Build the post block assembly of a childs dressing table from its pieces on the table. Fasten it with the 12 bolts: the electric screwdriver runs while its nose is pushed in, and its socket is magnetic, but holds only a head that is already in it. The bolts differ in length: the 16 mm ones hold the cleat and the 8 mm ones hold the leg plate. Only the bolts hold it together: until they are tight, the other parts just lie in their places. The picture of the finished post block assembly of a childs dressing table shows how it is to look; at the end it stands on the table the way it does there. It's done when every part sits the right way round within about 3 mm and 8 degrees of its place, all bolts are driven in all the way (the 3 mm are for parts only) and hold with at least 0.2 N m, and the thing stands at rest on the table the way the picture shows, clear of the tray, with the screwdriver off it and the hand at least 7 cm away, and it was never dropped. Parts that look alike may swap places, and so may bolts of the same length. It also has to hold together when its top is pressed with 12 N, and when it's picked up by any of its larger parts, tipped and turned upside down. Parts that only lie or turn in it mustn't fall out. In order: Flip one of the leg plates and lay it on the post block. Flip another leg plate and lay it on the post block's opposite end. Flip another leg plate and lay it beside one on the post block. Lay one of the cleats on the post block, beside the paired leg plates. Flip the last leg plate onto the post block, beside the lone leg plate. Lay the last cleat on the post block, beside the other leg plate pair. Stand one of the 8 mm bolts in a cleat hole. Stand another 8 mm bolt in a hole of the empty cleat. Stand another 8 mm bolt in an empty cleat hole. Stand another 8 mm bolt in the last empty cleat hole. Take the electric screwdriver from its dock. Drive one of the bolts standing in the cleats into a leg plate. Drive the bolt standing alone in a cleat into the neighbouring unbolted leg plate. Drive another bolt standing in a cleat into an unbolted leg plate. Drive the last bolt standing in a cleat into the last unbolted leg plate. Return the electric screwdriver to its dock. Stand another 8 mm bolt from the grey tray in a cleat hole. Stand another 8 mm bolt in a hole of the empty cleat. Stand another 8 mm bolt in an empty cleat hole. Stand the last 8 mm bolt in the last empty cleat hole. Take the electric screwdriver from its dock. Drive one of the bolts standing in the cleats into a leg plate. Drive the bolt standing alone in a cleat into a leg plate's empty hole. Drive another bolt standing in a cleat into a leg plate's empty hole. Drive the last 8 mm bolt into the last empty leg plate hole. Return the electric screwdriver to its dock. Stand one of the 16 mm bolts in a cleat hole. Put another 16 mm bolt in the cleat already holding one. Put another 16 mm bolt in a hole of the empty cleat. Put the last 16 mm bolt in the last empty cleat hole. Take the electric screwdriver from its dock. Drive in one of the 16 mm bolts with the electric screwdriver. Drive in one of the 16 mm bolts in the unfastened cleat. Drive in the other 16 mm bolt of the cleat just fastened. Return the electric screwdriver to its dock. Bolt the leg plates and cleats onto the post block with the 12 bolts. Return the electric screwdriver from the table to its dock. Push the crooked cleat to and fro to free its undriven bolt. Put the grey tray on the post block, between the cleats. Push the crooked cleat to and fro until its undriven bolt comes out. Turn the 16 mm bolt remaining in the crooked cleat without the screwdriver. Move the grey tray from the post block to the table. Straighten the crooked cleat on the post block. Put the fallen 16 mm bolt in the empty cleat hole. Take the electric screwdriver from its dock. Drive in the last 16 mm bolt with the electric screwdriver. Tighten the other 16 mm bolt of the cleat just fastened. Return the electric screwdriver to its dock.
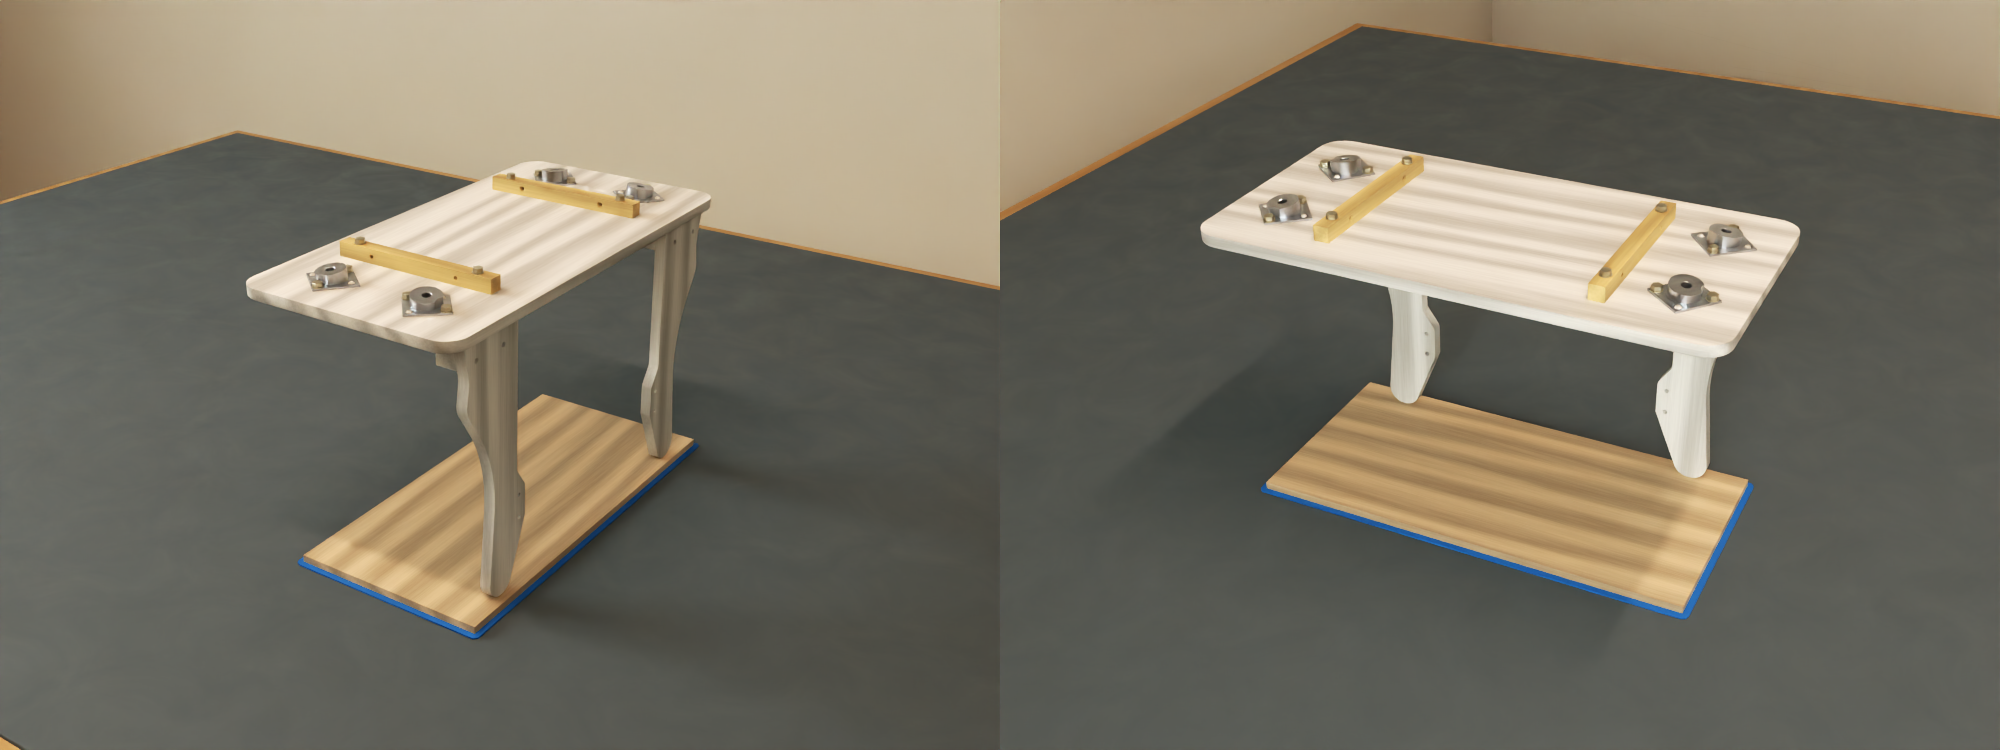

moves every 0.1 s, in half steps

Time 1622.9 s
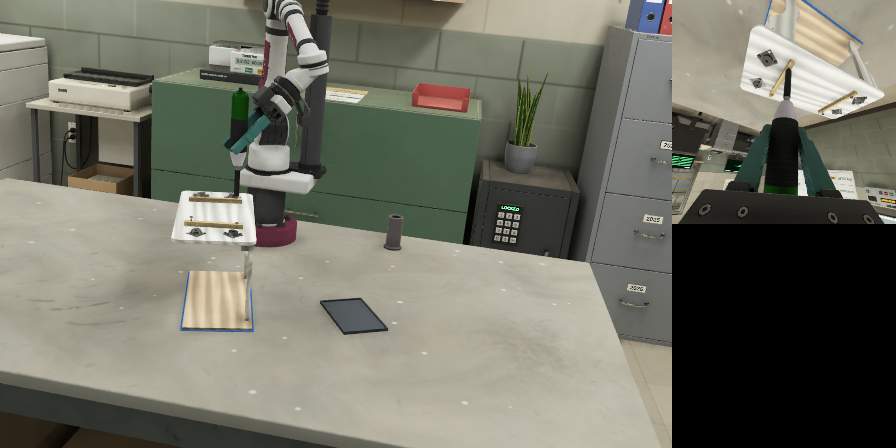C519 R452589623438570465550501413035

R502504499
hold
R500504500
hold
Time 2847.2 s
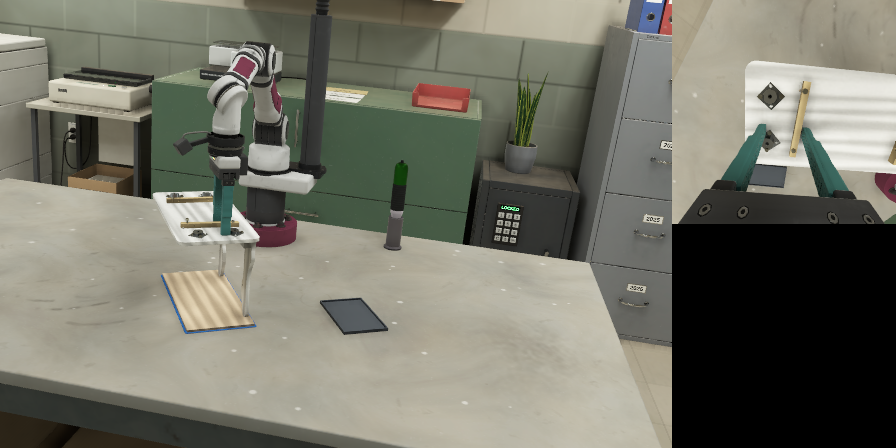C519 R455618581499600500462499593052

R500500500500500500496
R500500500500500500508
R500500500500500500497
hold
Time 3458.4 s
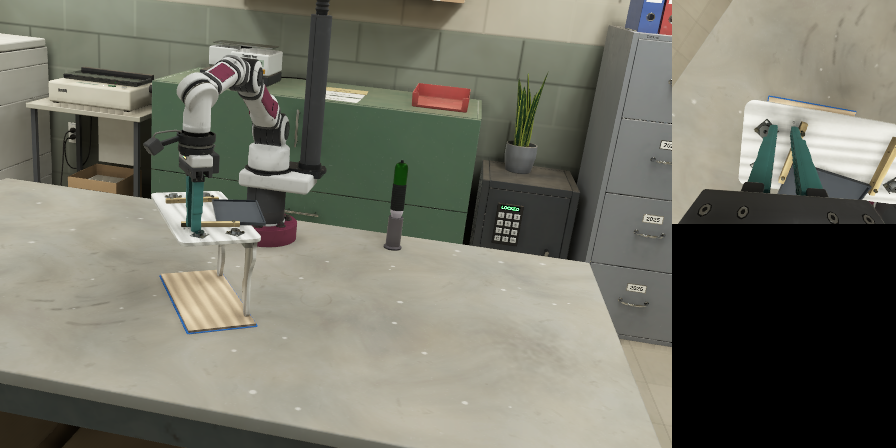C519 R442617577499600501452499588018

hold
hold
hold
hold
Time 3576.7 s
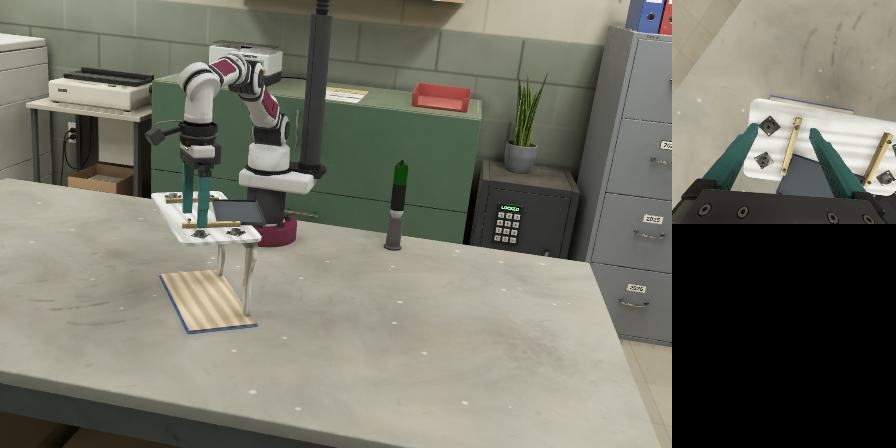C519 R443612576499600501452499588067

R500500500500500500460
R500500500500500500460
R500500500500500500460
R500500500500500500468
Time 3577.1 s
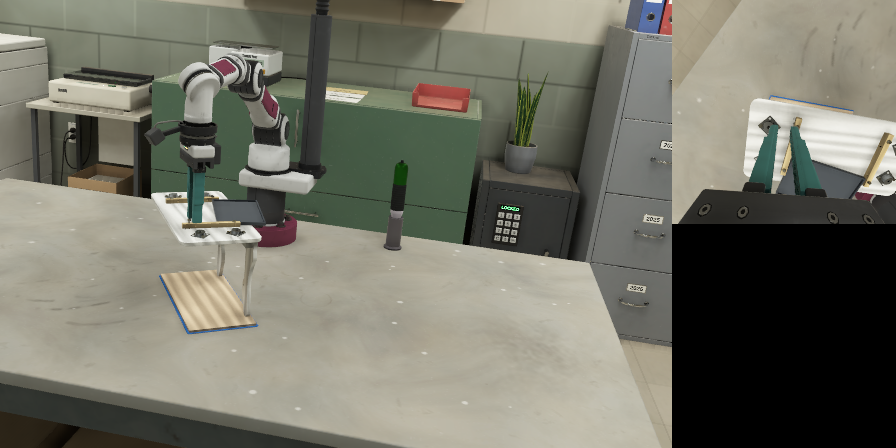C519 R443612576499600501452499588017

hold
hold
hold
R500502500
R500510500
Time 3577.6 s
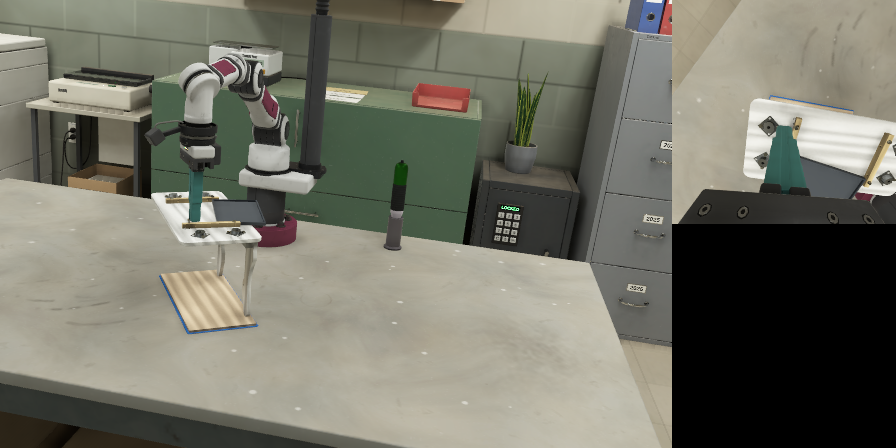C519 R443613576499600501452499588000

R500518500
R500518500
R500514500
R500510500
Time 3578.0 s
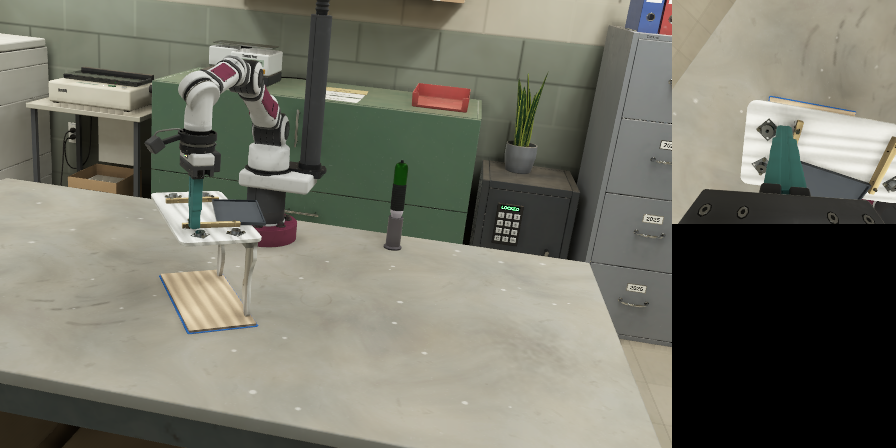C519 R443616576499600501452498587000

R500506500
R500504500
hold
hold
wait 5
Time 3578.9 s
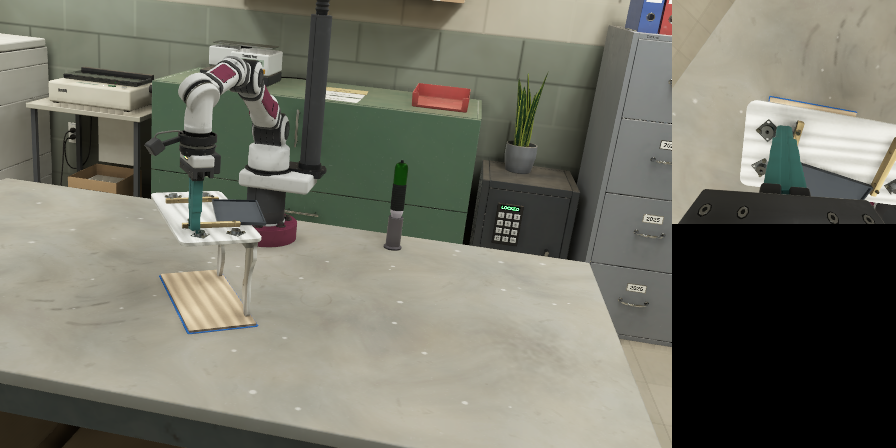C519 R443617576499600501452499587000

R500500500500500500514
R500500500500500500512
hold
hold
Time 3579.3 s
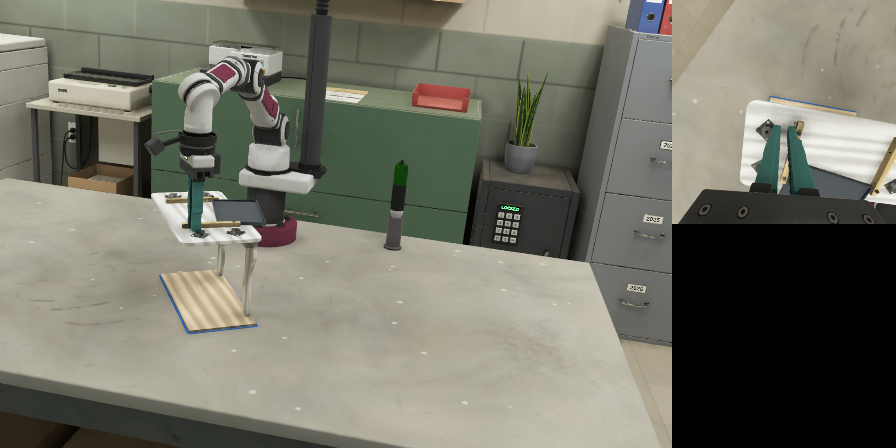C519 R443617576499600501452499588009

R500500500500500500518
hold
R498500501
hold
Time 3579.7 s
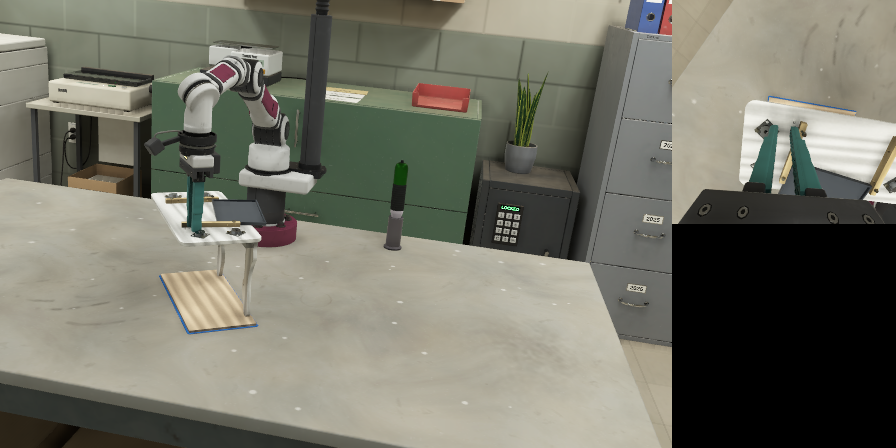C519 R443617577499600501452498588018

hold
hold
hold
hold
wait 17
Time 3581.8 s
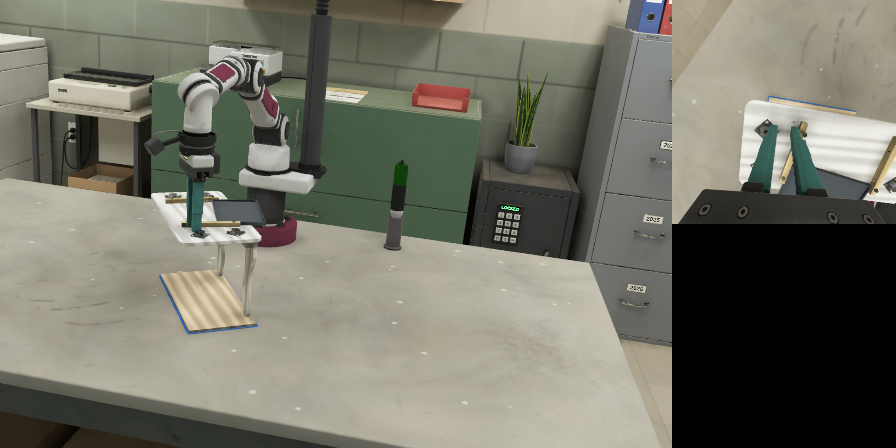C519 R442617577499600501452498588018

hold
hold
hold
hold
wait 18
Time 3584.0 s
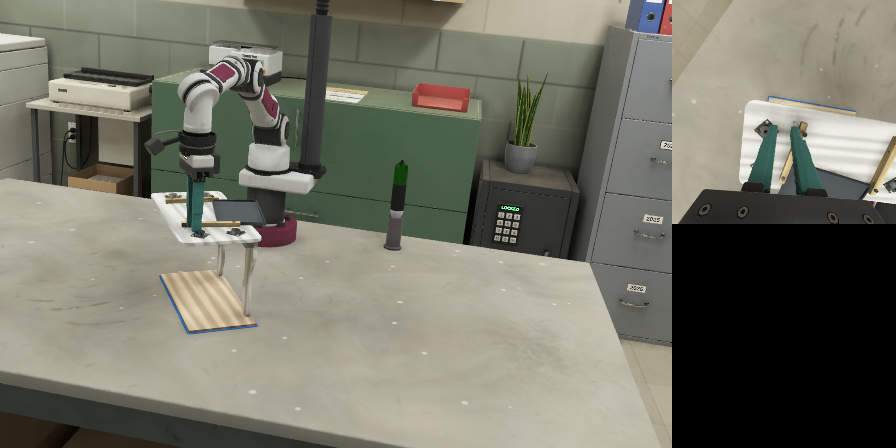C519 R442617577499600501452498588018

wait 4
R500500500
hold
hold
R501500502
hold
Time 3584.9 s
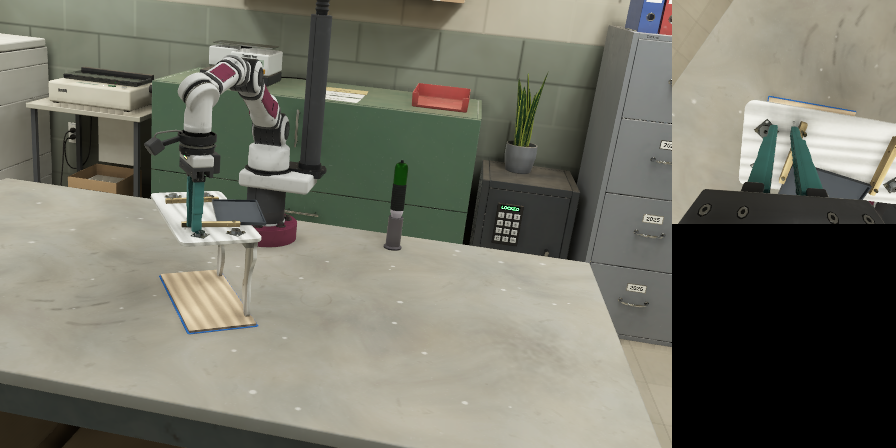C519 R442617577499600501452498588018

hold
hold
hold
hold
